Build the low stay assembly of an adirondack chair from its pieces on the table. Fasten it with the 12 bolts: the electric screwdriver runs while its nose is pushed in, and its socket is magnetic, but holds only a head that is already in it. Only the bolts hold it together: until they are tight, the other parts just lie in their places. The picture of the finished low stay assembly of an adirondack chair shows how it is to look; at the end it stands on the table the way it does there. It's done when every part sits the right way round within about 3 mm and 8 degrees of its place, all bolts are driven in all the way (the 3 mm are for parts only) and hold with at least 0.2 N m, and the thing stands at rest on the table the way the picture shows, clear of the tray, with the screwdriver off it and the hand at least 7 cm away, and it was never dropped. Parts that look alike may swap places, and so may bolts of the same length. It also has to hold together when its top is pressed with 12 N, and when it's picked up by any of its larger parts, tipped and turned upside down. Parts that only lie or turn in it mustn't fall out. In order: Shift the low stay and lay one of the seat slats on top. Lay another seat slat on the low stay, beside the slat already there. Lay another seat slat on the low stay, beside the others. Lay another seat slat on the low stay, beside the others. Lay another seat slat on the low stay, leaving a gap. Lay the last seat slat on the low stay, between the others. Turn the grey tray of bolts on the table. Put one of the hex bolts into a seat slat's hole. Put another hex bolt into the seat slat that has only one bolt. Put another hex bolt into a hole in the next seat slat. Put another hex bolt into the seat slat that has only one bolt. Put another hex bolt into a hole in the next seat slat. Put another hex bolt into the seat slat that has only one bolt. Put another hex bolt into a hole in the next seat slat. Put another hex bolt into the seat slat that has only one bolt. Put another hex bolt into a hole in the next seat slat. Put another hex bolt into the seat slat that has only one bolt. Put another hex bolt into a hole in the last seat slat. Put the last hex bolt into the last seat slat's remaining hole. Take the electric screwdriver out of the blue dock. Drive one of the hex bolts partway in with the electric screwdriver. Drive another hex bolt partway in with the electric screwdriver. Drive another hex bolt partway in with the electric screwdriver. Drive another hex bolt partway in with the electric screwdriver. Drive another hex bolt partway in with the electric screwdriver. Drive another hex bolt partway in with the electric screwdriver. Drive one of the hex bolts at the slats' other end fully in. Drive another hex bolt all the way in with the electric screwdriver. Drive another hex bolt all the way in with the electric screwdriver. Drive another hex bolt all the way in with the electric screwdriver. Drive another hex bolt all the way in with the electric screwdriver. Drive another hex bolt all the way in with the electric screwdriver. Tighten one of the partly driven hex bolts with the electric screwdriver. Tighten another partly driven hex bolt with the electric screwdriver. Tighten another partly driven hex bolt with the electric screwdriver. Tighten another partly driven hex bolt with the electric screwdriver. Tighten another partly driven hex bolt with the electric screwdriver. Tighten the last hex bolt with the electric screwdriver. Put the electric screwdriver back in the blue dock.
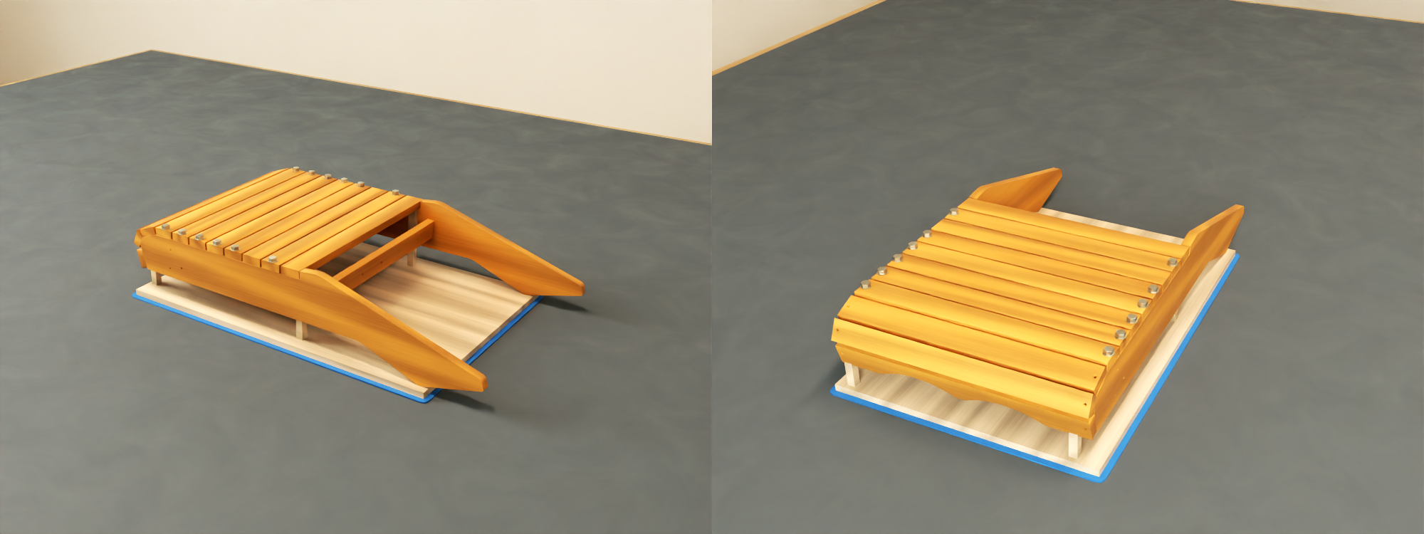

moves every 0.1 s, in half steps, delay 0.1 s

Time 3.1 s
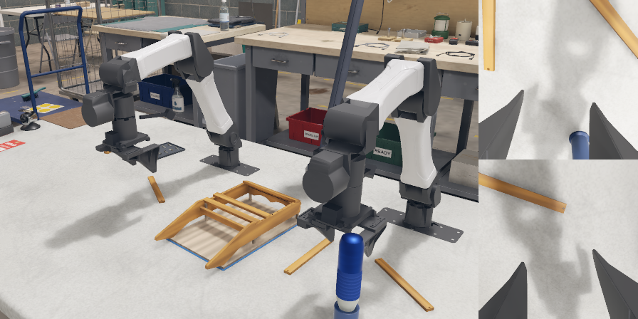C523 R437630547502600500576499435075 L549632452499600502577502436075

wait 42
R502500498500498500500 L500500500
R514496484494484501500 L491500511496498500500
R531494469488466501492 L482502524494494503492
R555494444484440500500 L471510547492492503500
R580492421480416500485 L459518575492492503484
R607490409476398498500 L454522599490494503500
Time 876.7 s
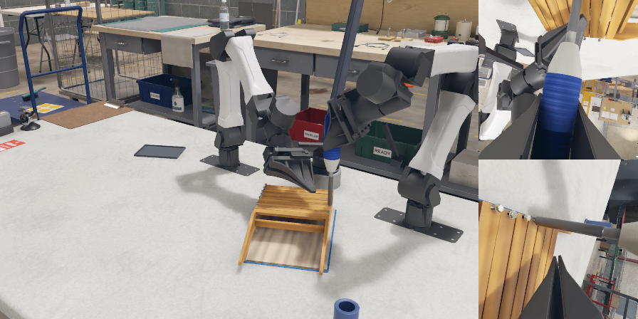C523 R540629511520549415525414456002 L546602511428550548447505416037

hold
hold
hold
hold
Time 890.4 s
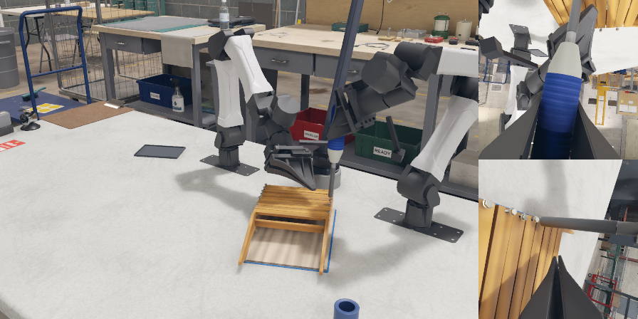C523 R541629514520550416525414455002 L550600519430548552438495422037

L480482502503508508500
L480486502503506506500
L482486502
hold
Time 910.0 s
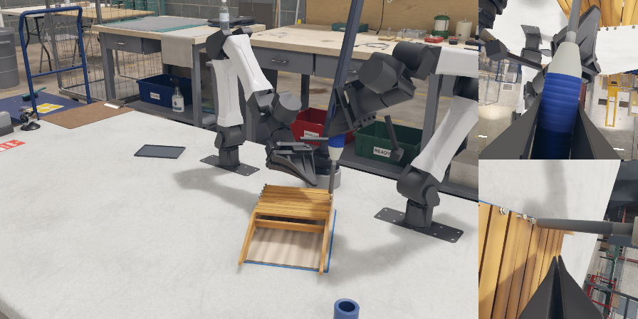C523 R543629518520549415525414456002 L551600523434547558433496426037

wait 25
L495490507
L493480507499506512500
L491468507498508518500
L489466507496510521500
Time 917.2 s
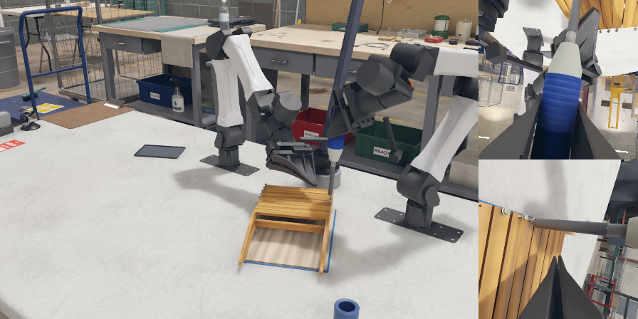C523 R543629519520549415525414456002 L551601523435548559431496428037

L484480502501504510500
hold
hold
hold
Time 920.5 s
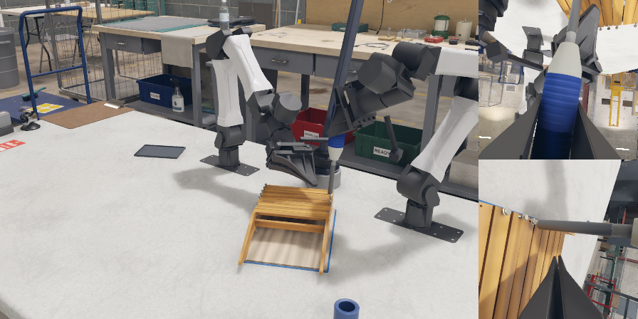C523 R543629519520549415525414456002 L551600523434547558431494428037

L486466505
L486466505498506518500
L489466507502504516500
L489468507503504514500
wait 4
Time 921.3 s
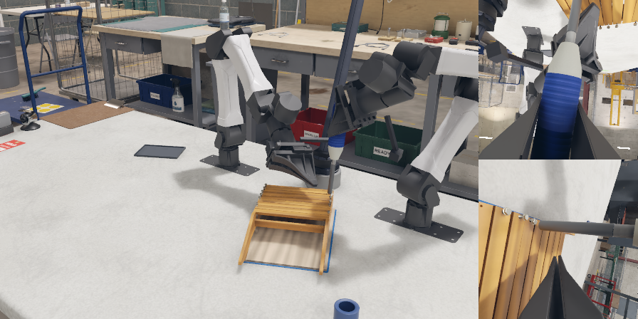C523 R543629519520549415525414456002 L551599523434547558431493428037

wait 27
L488468505502504516500
L486466503498504518500
L486466499496506521500
hold
L486466499496504521500
L488466501500502516500
L488466503503500514500
hold
hold
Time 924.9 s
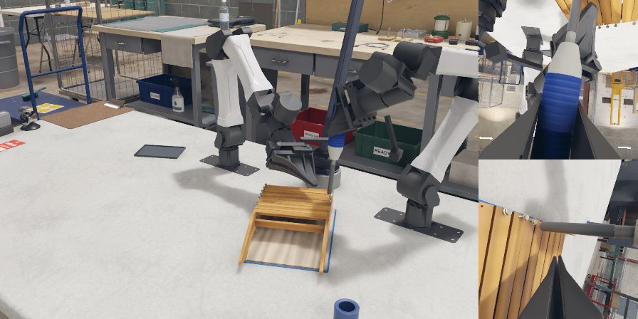C523 R543629519520549416525414456002 L551599523433547558432492427037

hold
hold
hold
hold
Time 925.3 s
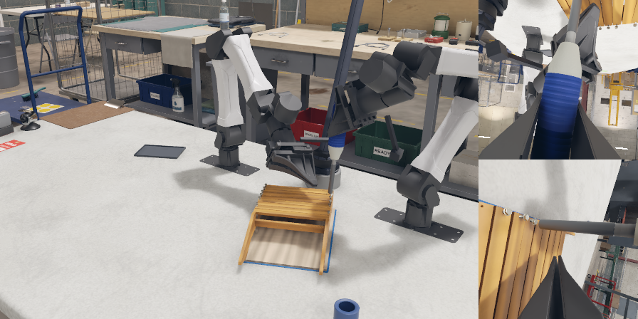C523 R543629519520549416525414456002 L551599523433547558432494427037

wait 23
L486468501
L482472502501504514500
L480476500501506512500
L478482498503506510500
L478484498503504508500
L480484498503504508500
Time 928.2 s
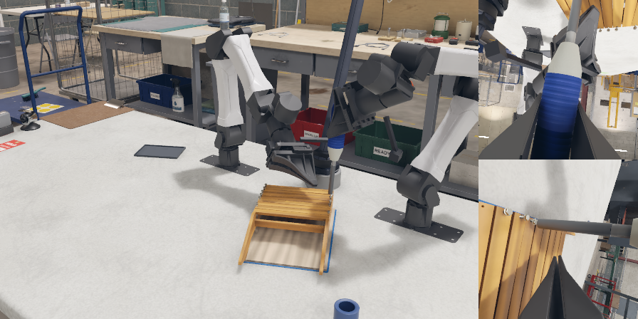C523 R543629519520549416525414456002 L551600523434548559432497427037

L482482498501504510500
L484480498501504510500
hold
hold
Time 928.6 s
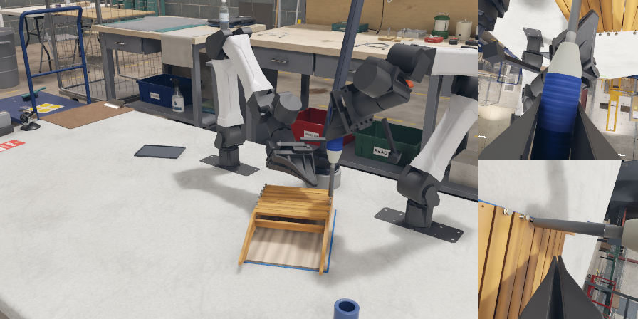C523 R543629519520549416525414456002 L550601522436548559432499427037

hold
hold
hold
hold
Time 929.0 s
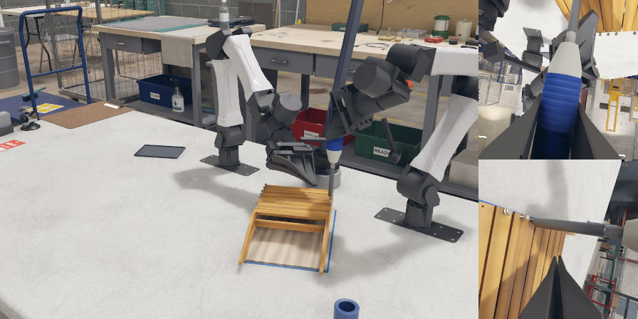C523 R543629519520549416525414456002 L550601522436549559432499427037

hold
hold
hold
hold
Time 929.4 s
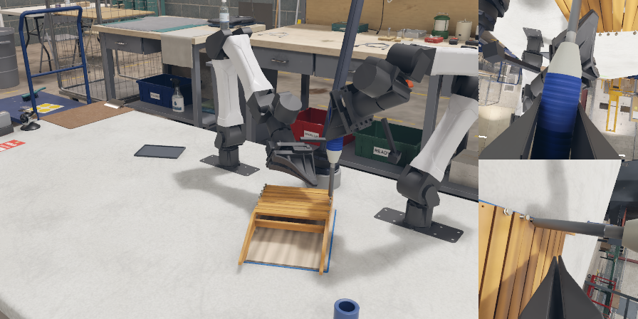C523 R543629519520550416525414456002 L550601522436549559432499427037

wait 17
L488480499499504512500
L490486497499502508500
L491486495501500508500
L491486495501498506500
L491486493
L491486495503498506500
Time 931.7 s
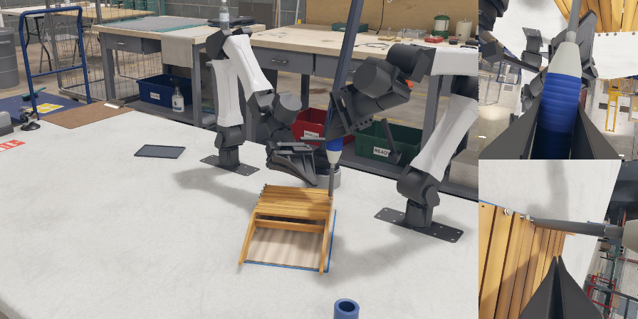C523 R543629519520550416525414456002 L550601522435549559433500426037

hold
L491484495
L491484495501498506500
hold
hold
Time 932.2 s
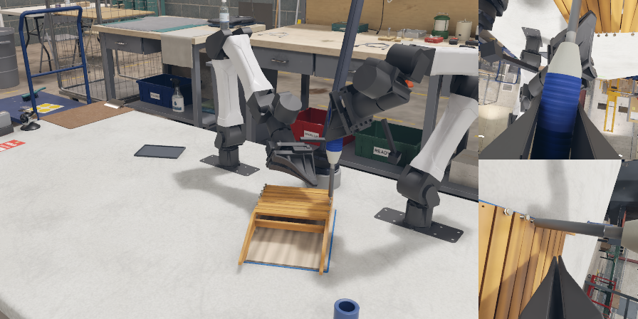C523 R543629519521550416525414456002 L550601521435549559433500426037

hold
hold
L490484499499500508500
hold
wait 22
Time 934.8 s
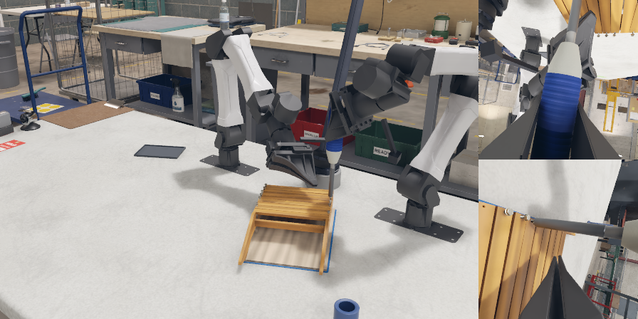C523 R543629519521550416525414456002 L550601521435549559433501426037

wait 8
L490486499499502508500
hold
L490486497501500506500
L489486495503498506500
L489486495503496506500
L489484495
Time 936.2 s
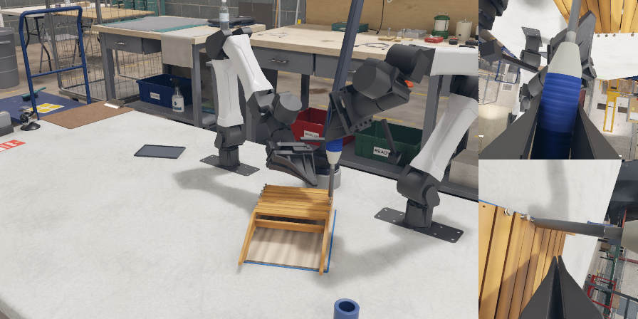C523 R543629519521550416525414456002 L549602521435549559433501426037

L491484495
hold
L491484495501498508500
hold
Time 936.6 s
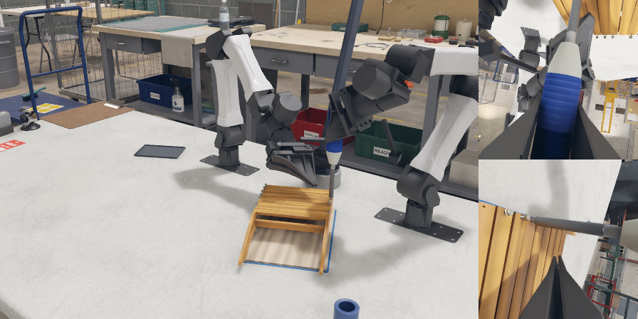C523 R543629519521550416525414456002 L549602521435549558434502425037

hold
hold
L492484499499502508500
L490484501
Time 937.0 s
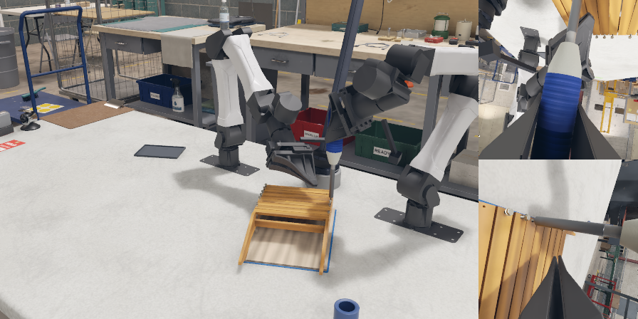C523 R543629519521550416525414456002 L549602521435549558434502424037

L490484501499504510500
hold
hold
hold
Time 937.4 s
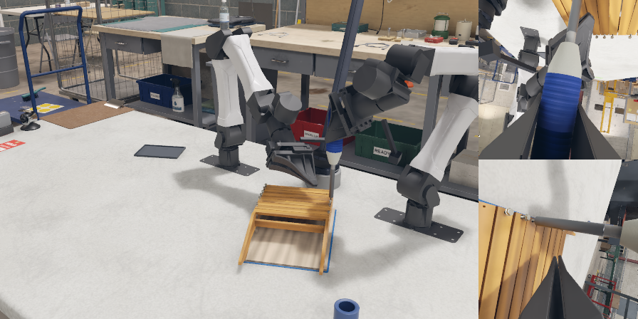C523 R543629519521550416525414456002 L549602521435549558434502425037

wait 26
L492484501499502508500
L496494498498500504500
L502504496498498498500
R495502507 L503514494499498492500
L503520492499498488500
L503524492501496486500
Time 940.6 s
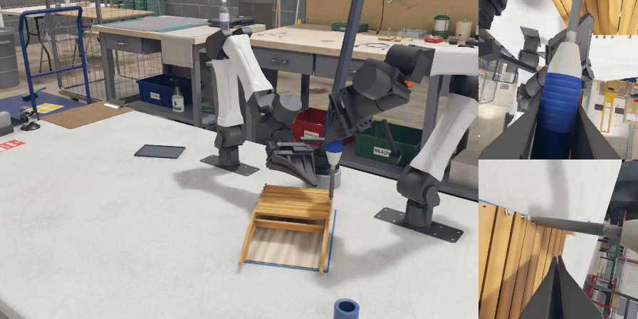C523 R543629519521550416525414456002 L549602521435549558434502425037

L505528489498496484500
L507528489498496484500
L509530489498496482500
L509530489
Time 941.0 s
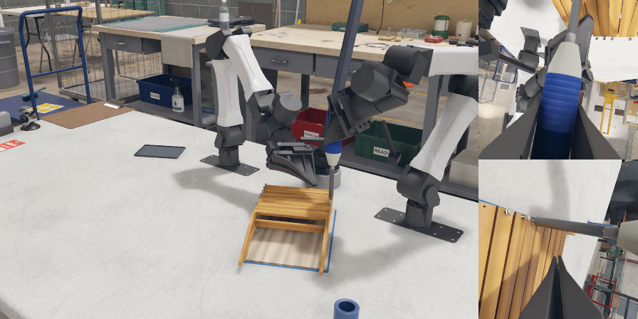C523 R543629519521550416525414456002 L549603520436550559434504425037

hold
hold
hold
hold
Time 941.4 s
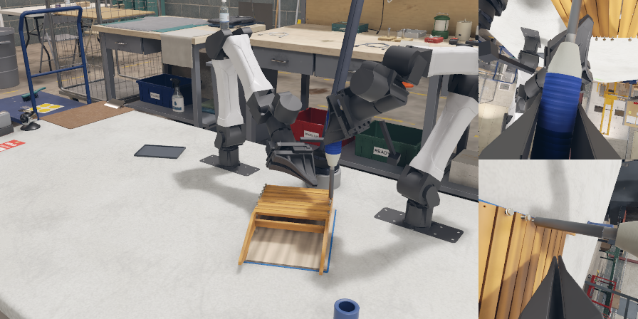C523 R543629519521550416525414456002 L549603520436550559434505425037

hold
L511526491
hold
L511528489
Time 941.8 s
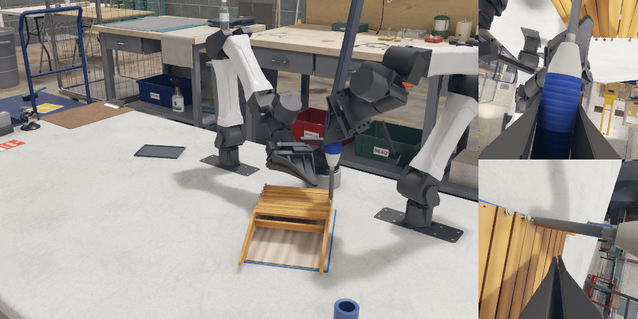C523 R543629519521550416525414455002 L549603520436550559434505425037

hold
hold
L509526491
L508508495496498496500
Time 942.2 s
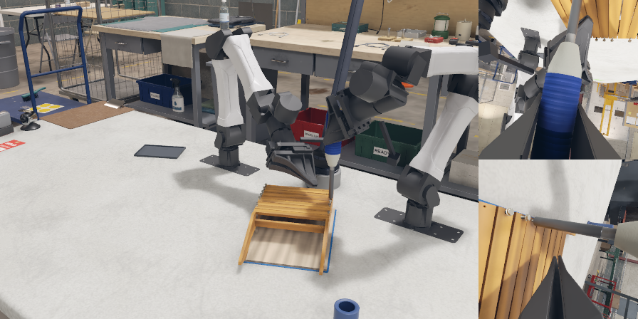C523 R543629519521550416525414455002 L548603520436550559434505425037

L504488502495500507500
L501478506495502513500
L497470508496502517500
L495472507
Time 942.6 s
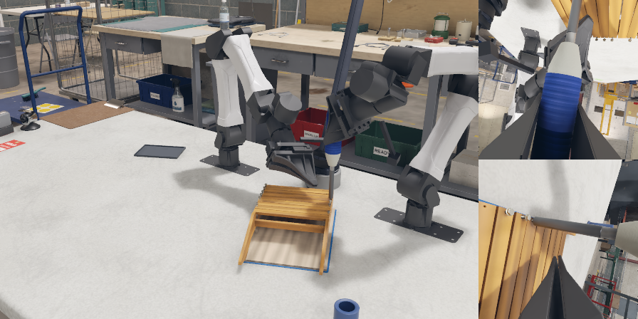C523 R543629519521550416525414455002 L549603520436549559434504425037

L492474505497502514500
L492474503
L492474503497502514500
hold
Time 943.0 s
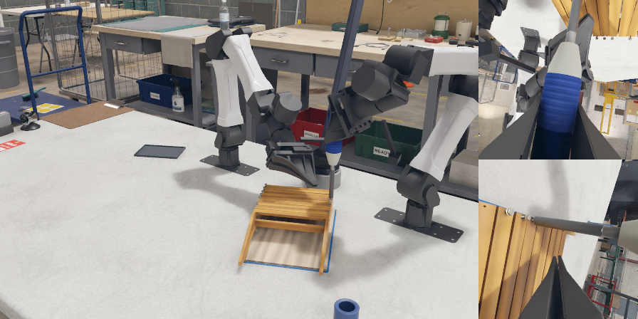C523 R543629519521550416525414455002 L549602521435549559434503425037

hold
hold
hold
hold
hold
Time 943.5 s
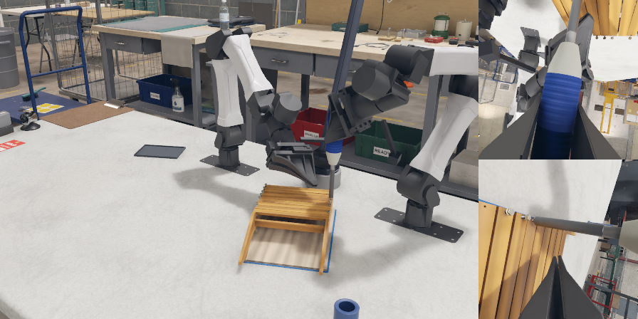C523 R543629519521550416525414455002 L549602521435549558434503425037

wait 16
L494482501497502510500
L500496498498500502500
L502508496498498496500
L501516494499498490500
L501522494499498488500
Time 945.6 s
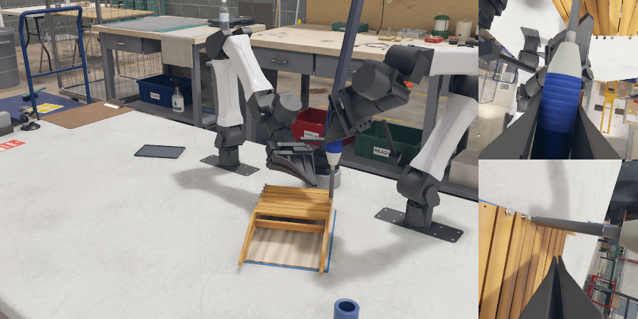C523 R543629519521550416525414455002 L549602521435549558434503425037

L503526492499496486500
L505528491498496484500
L507530491
L507530491498496484500
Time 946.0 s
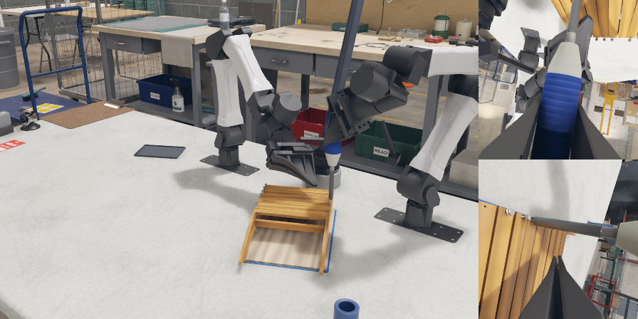C523 R543629519521550416525414455002 L549603521436550559434504425037

hold
L509528491
hold
L509528491496496484500
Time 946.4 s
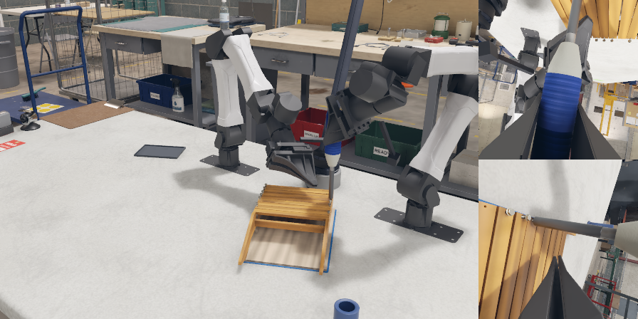C523 R543629519521550416525414455002 L548603520436550559434505425037

hold
L509518493497498490500
L506498499496500502500
L504480504495502511500
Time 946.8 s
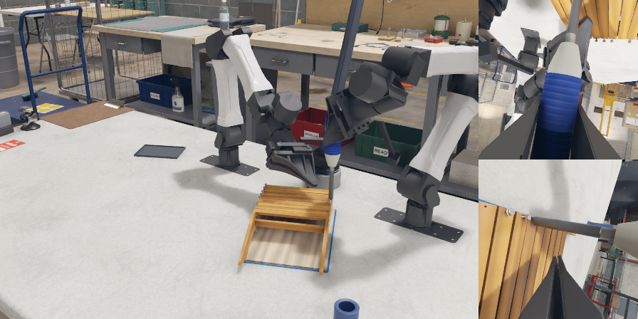C523 R543629519521550416525414455002 L548603520436550559434505425037

L501472506496502517500
L499468508496504517500
L497470506498504516500
hold
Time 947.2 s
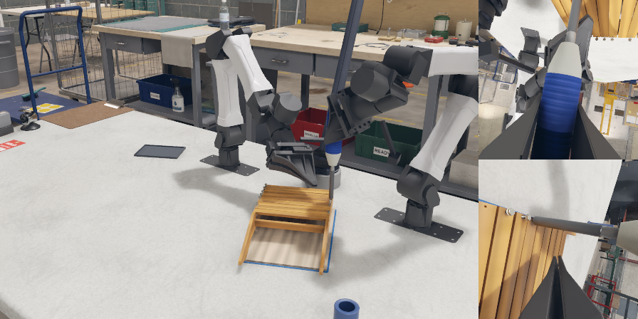C523 R543629519521550416525414455002 L549602521436549559434504425037

hold
hold
hold
hold
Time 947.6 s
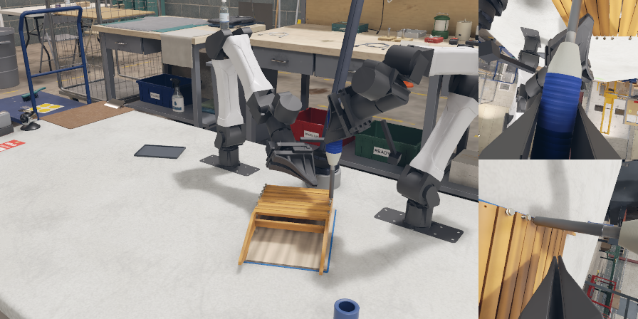C523 R543629519521550416525414455002 L549602521435549558434503425037

hold
hold
hold
hold
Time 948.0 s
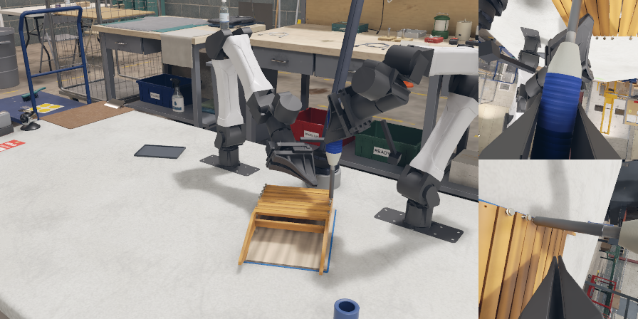C523 R543629519521550416525414455002 L549602521435549558434503425037

hold
hold
hold
hold
